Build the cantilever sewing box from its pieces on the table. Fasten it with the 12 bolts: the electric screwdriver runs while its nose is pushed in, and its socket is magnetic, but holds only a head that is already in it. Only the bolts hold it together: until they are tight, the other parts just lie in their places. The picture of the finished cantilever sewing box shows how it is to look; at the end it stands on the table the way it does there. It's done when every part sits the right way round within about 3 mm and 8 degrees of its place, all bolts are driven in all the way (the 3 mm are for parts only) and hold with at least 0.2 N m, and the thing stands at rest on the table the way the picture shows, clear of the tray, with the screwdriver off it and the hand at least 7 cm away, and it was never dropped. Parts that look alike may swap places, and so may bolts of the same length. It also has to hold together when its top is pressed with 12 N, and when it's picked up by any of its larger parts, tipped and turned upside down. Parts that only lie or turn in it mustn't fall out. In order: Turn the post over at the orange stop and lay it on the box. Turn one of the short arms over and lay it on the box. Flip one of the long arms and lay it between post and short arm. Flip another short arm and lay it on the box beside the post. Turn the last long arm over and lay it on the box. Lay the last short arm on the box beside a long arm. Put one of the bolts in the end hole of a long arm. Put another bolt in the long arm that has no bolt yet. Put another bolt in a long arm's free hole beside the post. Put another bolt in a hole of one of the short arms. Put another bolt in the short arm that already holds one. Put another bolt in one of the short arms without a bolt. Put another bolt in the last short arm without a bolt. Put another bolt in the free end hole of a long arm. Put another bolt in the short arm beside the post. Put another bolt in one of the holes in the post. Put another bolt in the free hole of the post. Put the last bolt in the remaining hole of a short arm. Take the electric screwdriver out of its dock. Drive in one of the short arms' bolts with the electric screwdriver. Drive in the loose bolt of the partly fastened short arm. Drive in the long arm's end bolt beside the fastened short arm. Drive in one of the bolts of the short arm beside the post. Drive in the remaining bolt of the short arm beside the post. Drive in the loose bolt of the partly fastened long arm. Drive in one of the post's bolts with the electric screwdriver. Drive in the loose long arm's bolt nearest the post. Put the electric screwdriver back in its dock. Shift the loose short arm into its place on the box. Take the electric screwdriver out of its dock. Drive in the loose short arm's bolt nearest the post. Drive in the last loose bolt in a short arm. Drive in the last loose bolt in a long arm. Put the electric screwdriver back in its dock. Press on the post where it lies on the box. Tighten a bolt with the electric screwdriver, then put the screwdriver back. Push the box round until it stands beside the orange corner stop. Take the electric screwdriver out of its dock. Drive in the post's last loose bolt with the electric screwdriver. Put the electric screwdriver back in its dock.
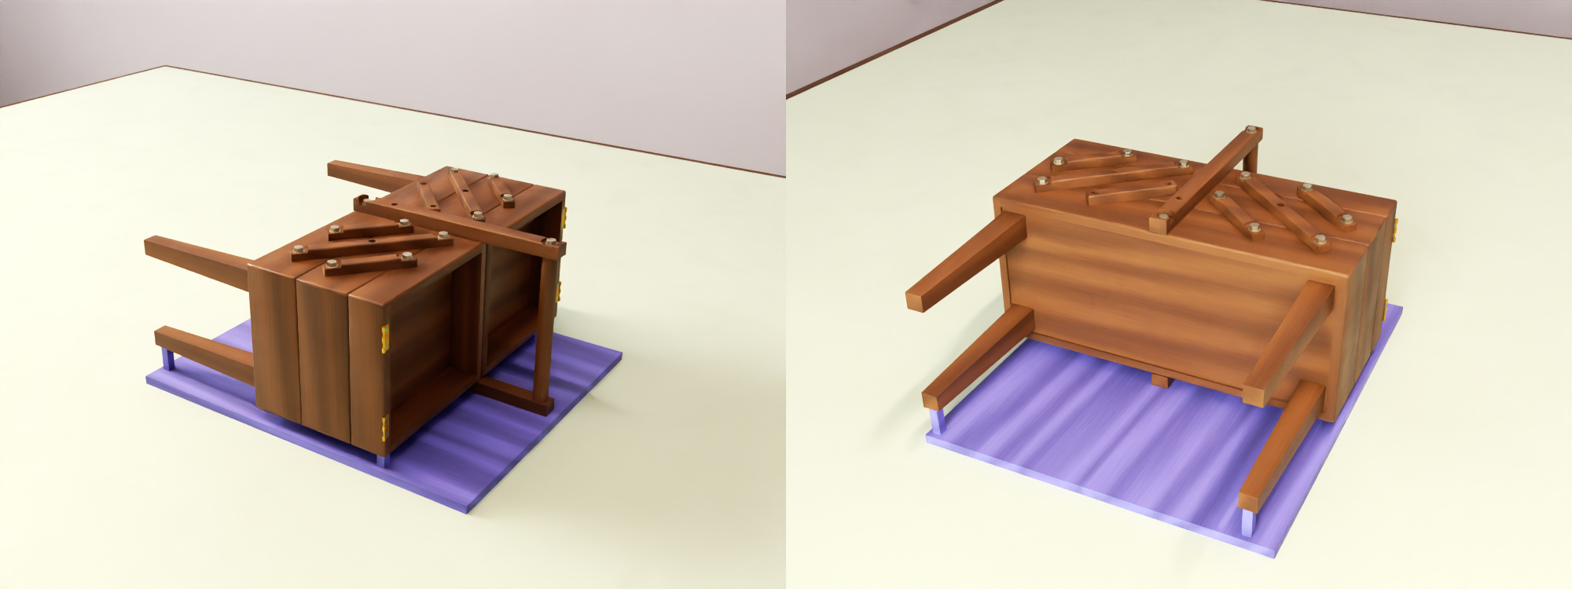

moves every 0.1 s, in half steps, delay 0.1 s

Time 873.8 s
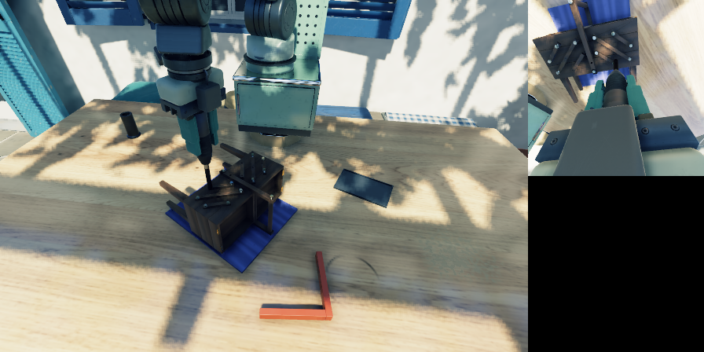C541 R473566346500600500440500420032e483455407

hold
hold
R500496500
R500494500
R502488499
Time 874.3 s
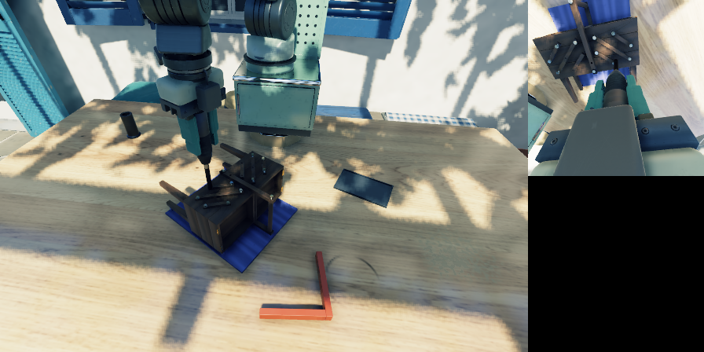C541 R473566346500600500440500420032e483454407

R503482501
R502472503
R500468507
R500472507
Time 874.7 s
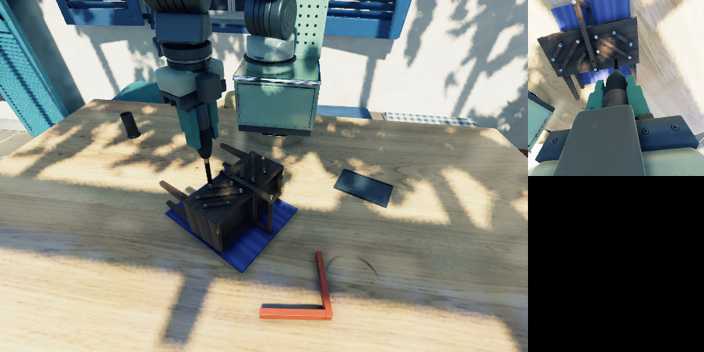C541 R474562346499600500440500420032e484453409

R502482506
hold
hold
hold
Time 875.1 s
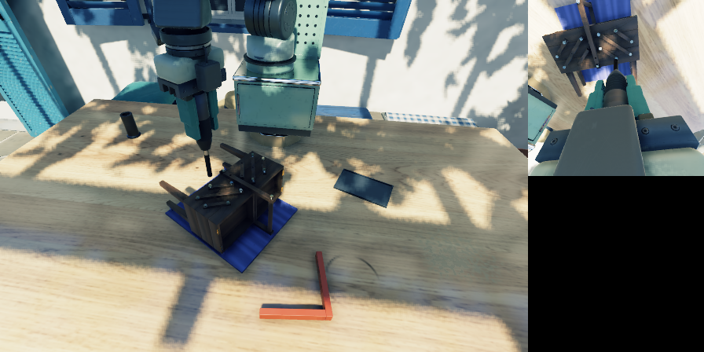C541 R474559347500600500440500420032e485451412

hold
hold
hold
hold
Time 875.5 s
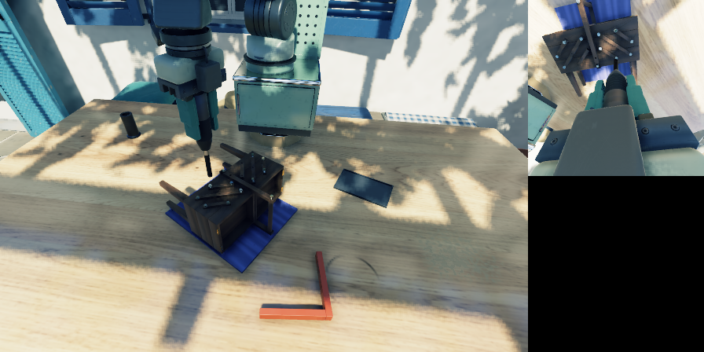C541 R474559347500600500440500420032e485451412

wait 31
R498500501
R497508499
R496516501
R497526502
R498526501
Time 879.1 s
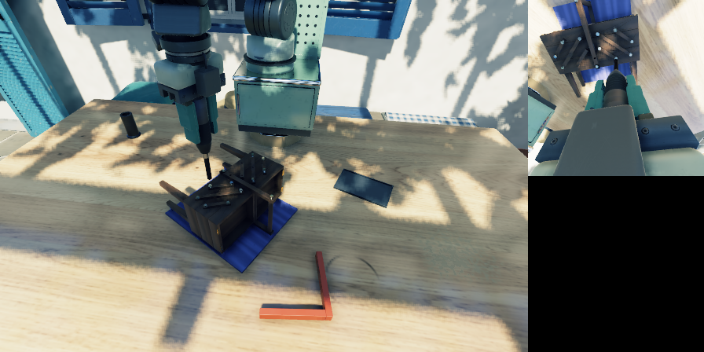C541 R473562347500600500440500420032e484452411

R498520501
R500512500
R500506500
R500504500
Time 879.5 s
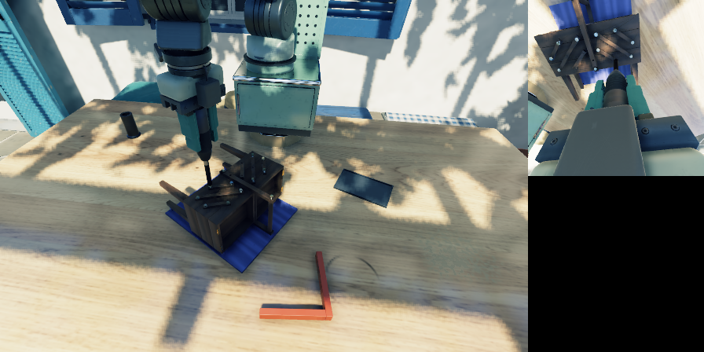C541 R473566348500600500440500420032e483453409

hold
R500502500
hold
hold
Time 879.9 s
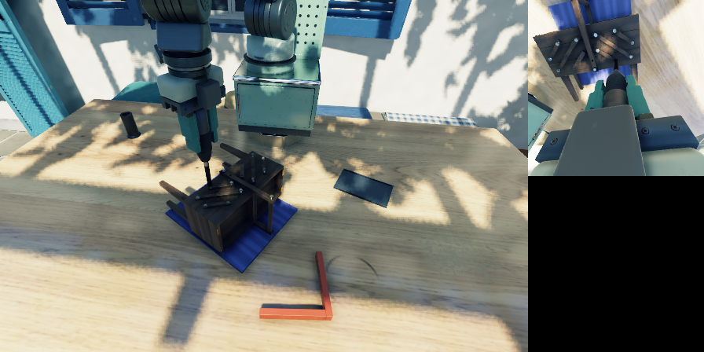C541 R473566347499600500440499420032e483454408

hold
hold
hold
hold
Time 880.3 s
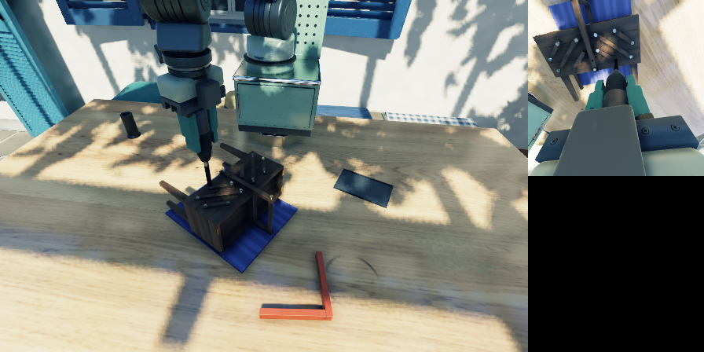C541 R473566347499600500440499420032e483454408

hold
hold
hold
hold
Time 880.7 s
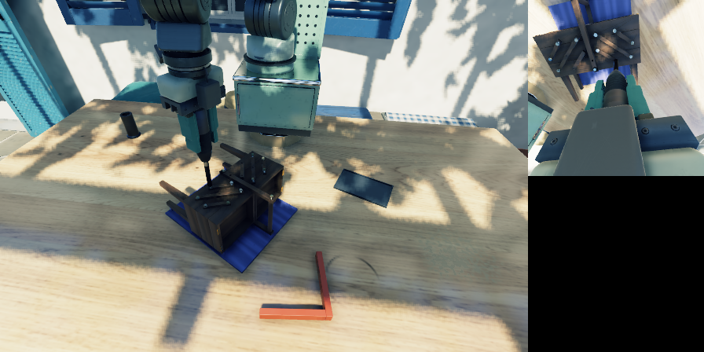C541 R473566347499600500440499420032e483454408

hold
hold
hold
hold
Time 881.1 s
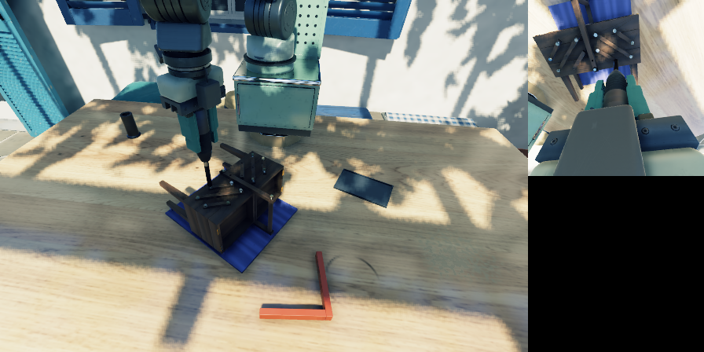C541 R473566347499600500440499420032e483454408

hold
hold
hold
hold
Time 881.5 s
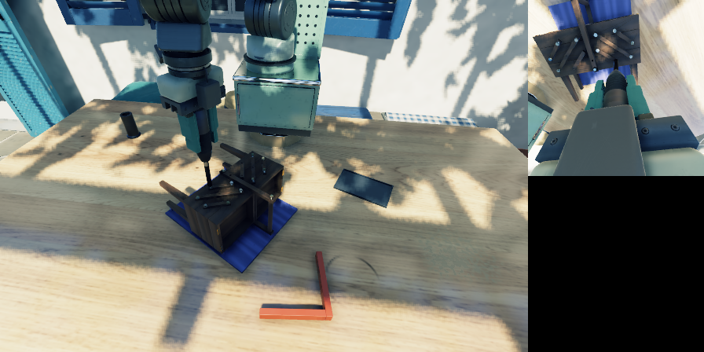C541 R473566347499600500440499420032e483454408

hold
hold
hold
hold
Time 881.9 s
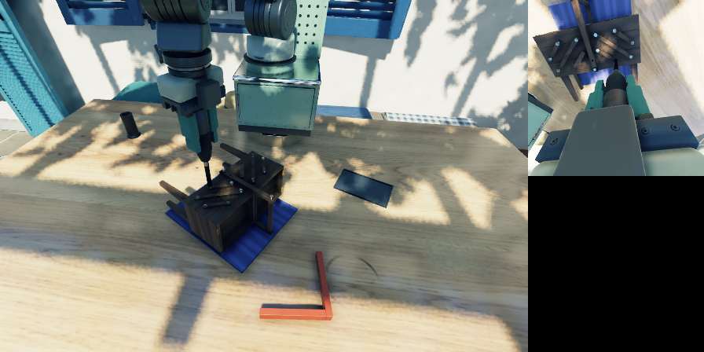C541 R473566347499600500440499420032e483454408

hold
hold
R501498502
R499496503
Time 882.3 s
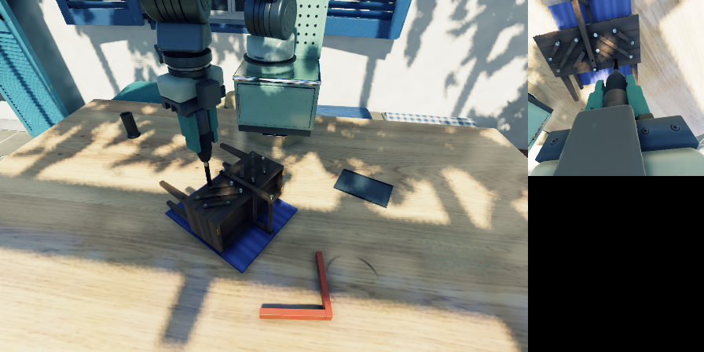C541 R473566347499600500440499420032e483454408

hold
hold
hold
R500500500
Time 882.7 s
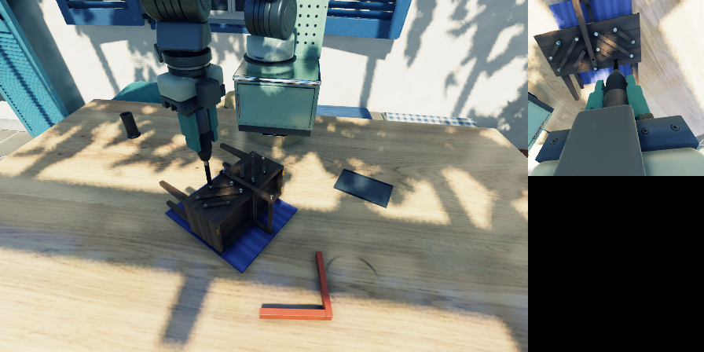C541 R473566348500600500440500420032e483454409

R500502500
R500502500
R500502500
hold
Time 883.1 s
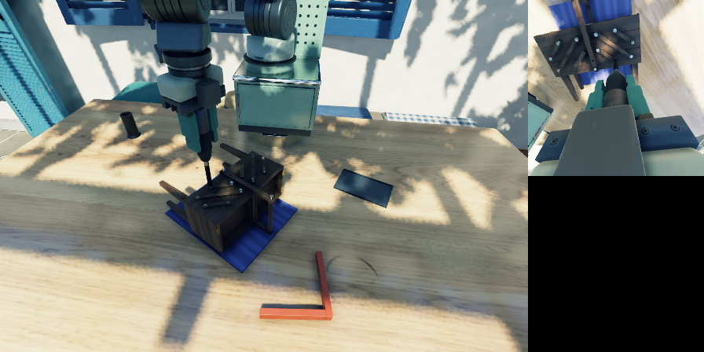C541 R473566348500600500440499420032e483454409

hold
hold
hold
hold
hold
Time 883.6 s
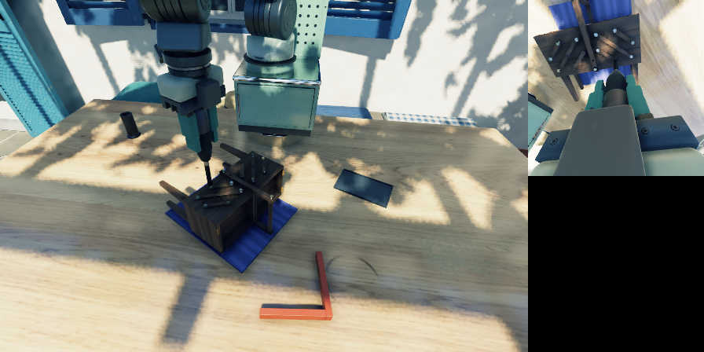C541 R473566348500600499440499420032e483454409

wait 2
R500506500
R500508500
hold
R498506501
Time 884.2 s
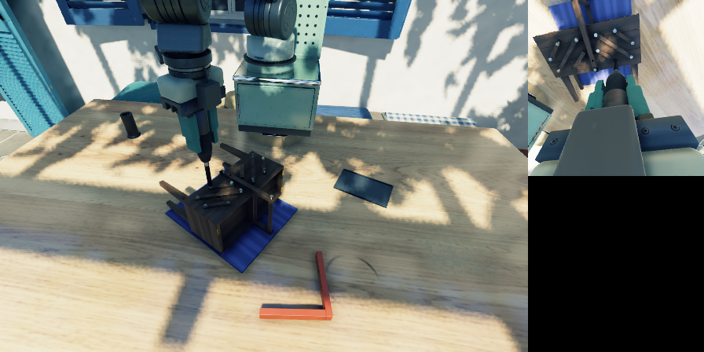C541 R473566348500600499440499420032e483454408

R499508503
hold
hold
R498508501
